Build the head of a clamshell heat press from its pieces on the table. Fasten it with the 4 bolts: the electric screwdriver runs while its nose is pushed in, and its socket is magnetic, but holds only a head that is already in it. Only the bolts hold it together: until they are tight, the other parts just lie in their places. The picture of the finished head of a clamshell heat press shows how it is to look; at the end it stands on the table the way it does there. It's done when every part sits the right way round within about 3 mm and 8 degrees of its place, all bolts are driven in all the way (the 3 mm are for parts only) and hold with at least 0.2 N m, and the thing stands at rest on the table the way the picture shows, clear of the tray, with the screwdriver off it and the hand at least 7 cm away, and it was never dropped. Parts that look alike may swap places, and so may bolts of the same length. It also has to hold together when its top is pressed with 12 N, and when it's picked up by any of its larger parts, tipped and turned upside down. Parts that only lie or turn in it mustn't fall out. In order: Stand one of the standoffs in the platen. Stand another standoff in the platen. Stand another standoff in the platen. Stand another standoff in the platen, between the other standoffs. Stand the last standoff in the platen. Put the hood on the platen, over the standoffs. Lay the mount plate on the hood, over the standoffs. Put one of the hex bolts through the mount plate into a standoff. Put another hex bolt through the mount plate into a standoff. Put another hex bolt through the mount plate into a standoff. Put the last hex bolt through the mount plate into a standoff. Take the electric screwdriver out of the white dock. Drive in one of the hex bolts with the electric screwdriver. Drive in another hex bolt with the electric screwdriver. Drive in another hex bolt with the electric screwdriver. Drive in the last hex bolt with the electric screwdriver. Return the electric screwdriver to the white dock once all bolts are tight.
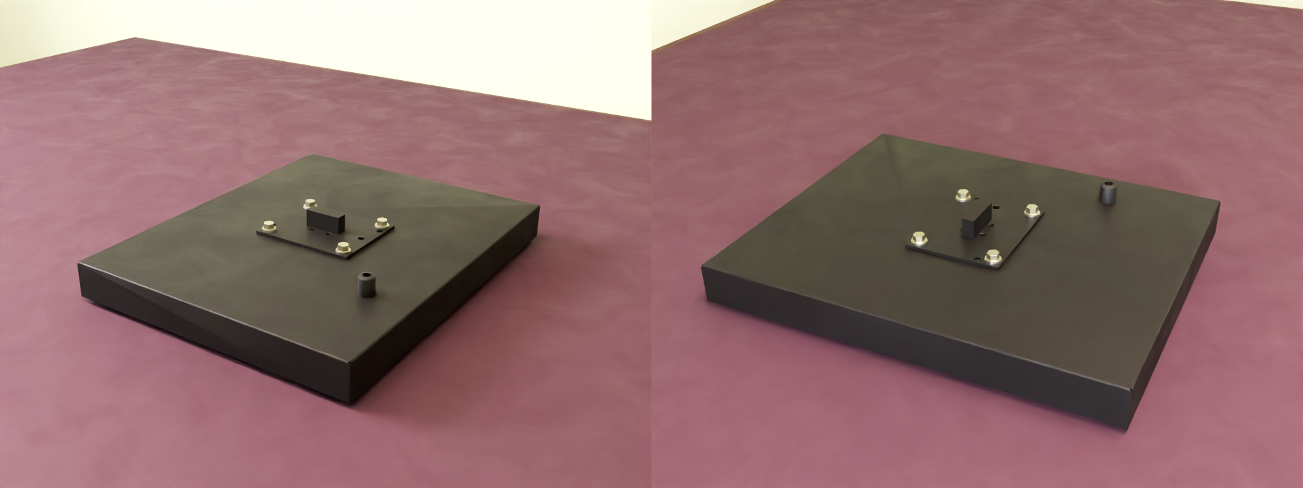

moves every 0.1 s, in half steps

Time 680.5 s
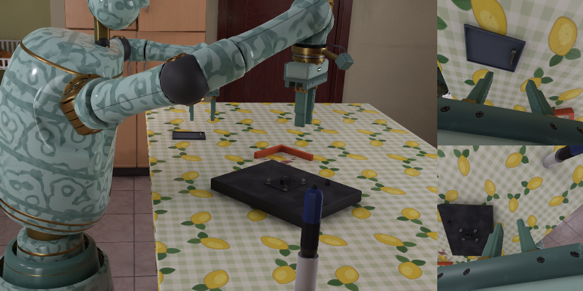C519 R547589549500600499449499414026e487561519 L491644746504595470599500513060e417589766

L491514524494490498500
L496514509
L499508502
hold
hold
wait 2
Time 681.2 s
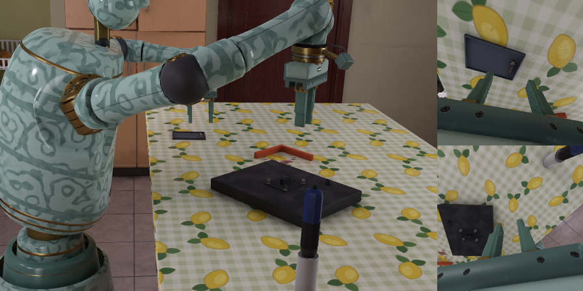C519 R547589549500600499449499414026e487561519 L491647749506595468598500517060e415590766

hold
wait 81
L498500499500500500497
L498500499497500501500
L501502498494500500489
L501506496486500497500
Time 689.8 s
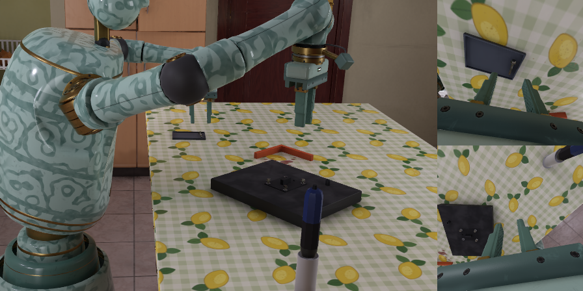C519 R547589549500600499449499414026e487561519 L491648749506593465599500517046e415590766

L500508496480500497484
L500512494472500494500
L500514494468500494489
L500514494468500494500
L502512494472498494494
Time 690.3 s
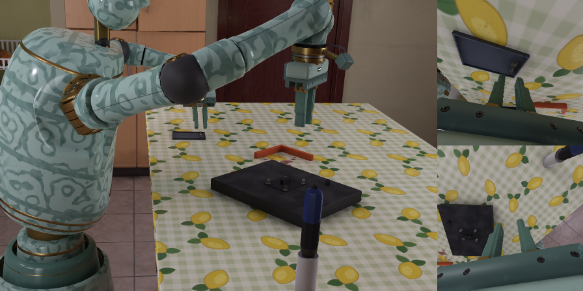C519 R547589549500600499449499414026e487561519 L491651747510580441599500517013e416591766

L501512496481498495500
L499516497484500496500
L498518499
L498518499
L498510499498500499500
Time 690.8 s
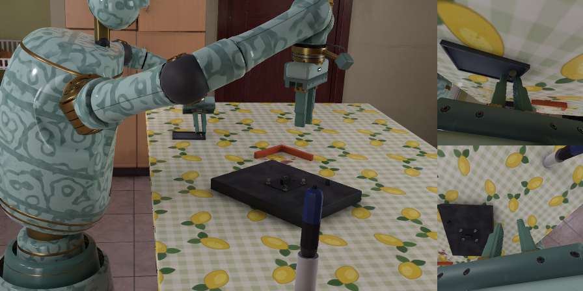C519 R547589549500600499449499414026e487561519 L491656747512574434598500517013e417593765

L496502499498500499503
L494500498
L494500498502500501495
L492500499
hold
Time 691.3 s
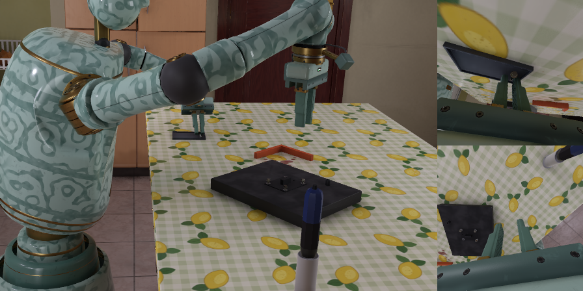C519 R547589549500600499449499414026e487561519 L490656746512574434598500517009e416593765

L496500499
L498502499
L498504499
L500504500
hold
hold
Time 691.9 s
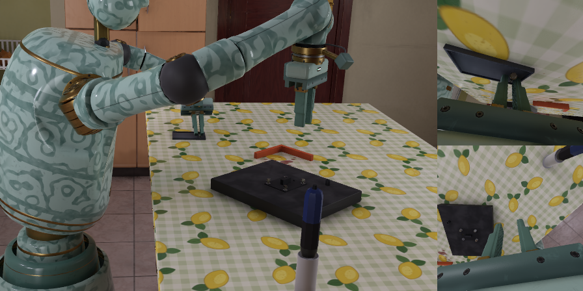C519 R547589549500600499449499414026e487561519 L490657746512574434598500517009e416593765

L500502500500500500491
hold
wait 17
L498500499
L498492499
L498480499
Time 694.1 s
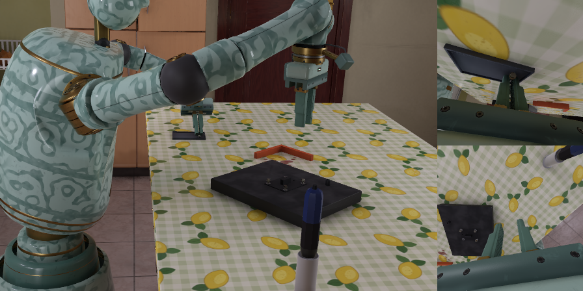C519 R547589549500600499449499414026e487561519 L490656746512574434598500517004e416593765

L499458497
L504438491502502501500
L514432469508508501500
L524436447516514504500
L534456427522520504500
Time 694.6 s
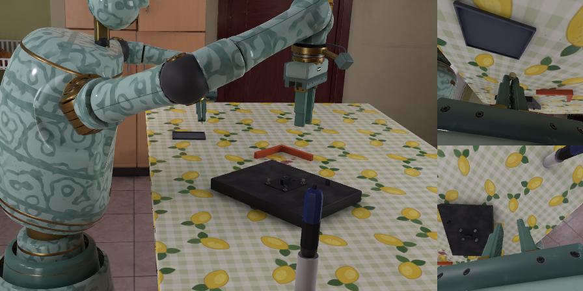C519 R547589549500600499449499414026e487561519 L493641740508578438599500512004e416591766

L540480417525522501500e566492495
L543494409526524499500
L543496409528524500500
L545500410529524498500e596490479
L547498411527524495500
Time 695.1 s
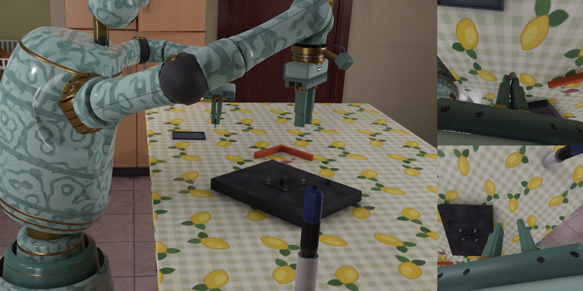C519 R547589549500600499449499414026e487561519 L504639716496592460599500489004e438589762

L546496413527524495500
L544492412526524493500
L546494413526522493500
L550496412527522491500
L550498412526524488500
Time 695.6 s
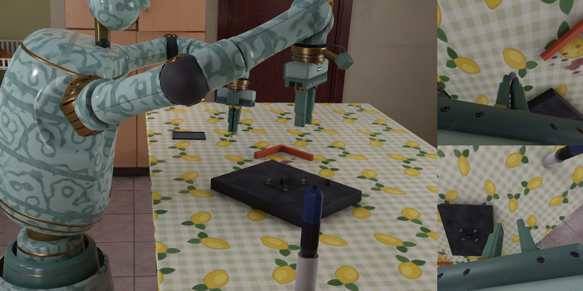C519 R547589549500600499449499414026e487562519 L518638691495599486595501468004e466583747

L548496411526524488500
L547494411524522488500
L549494410525524486500
L551494410525524484500
L551492410523524483500
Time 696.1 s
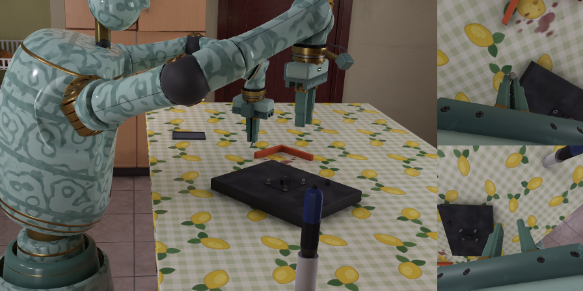C519 R547589549500600499449499414026e487562519 L532637667506599511585501447004e486578720

L551492410522524483500
L553494411522524483500
L553496411520524480500
L551498417518522481500
L542502428515520482500e502510409
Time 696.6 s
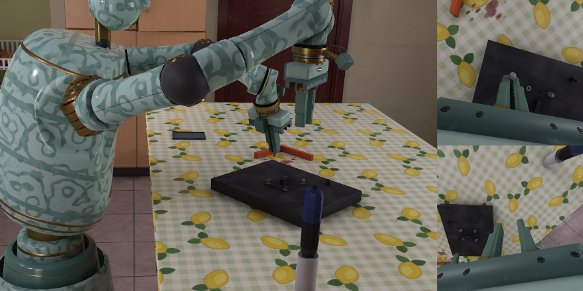C519 R547589549500600499449499414026e487562519 L546635642525593527572501430004e493579688

L535510443512516485500
L524522460507512488500
L516532474503508493500
L508528490501504496500
L501520498
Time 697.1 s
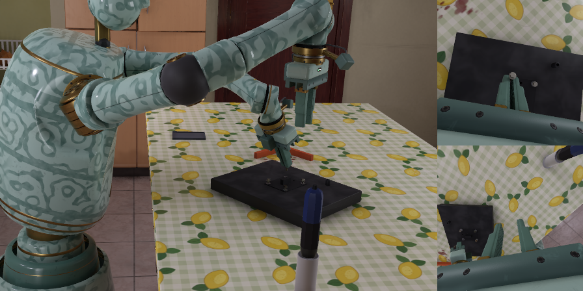C519 R547589549500600499449499414026e487562519 L552641632536588531565500424004e493584675

L499510502
hold
L499500502
hold
hold
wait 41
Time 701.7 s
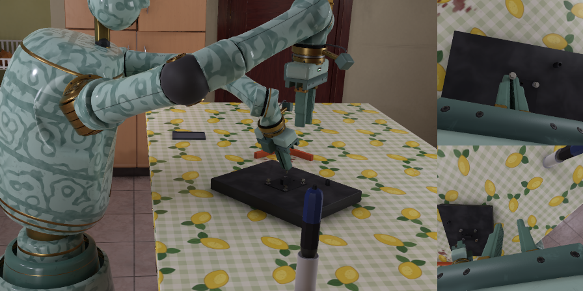C519 R547589549500600499449499414026e487562519 L552643632536588531565500424004e493585675

L497502501
L497508501
L498510499
L498508499
L498506499
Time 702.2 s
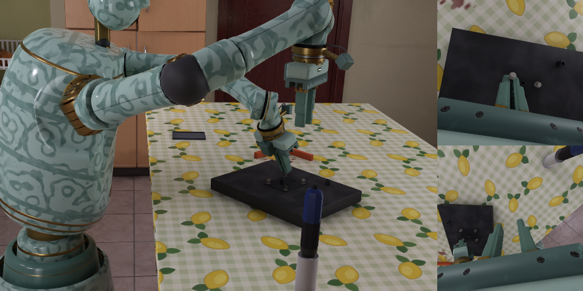C519 R547589549500600499449499414026e487562519 L552645632536588531565500424004e493586675

L498504499
L500504500
hold
hold
L499498502
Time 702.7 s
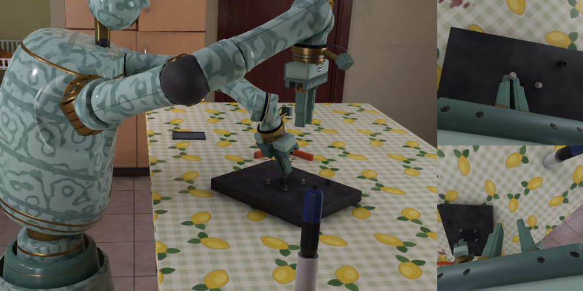C519 R547589549500600499449499414026e487562519 L552646632536588531565500424004e493587675

L499498502501500498500
L499498502504500495500
L498498499507500492500
L498498499511500487500
L496500499515500484500
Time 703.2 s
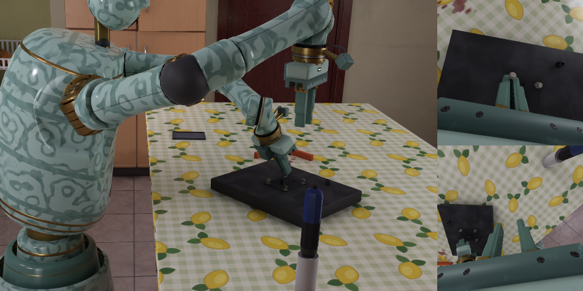C519 R547589549500600499449499414026e487562519 L552646632543583536565500424004e493587674

L496500499515500482500
L496500499513500483500
L496500499511500489500
L498500499507500494500
L498500499
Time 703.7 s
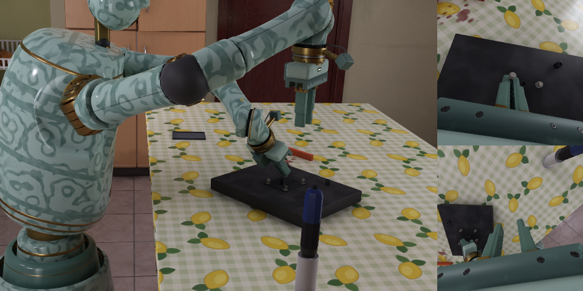C519 R547589549500600499449499414026e487562519 L551646631551574544565501424004e492587670

L498502499
hold
L498502499
L498504499
L498504499
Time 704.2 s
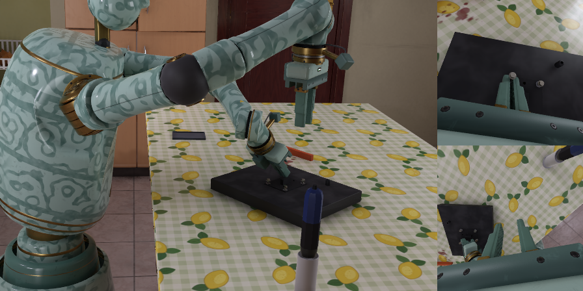C519 R547589549500600499449499414026e487562519 L551647631551574544565501424004e492588670

hold
hold
hold
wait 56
E498500
E480500
